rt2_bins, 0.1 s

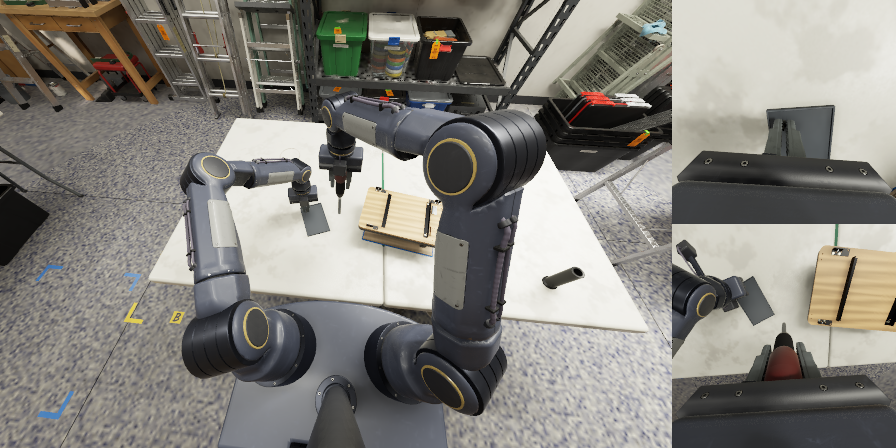R 493 38 297, 0 0 -100, -1 -100 0, 35. L 583 188 20, 0 0 -100, 23 -97 0, 6. Base. Camera 43 8 799, 52 5 -85, 10 -100 0

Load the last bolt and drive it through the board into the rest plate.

0 128 128 128 128 128 128 254 128 128 128 128 128 128 206 128 128 128
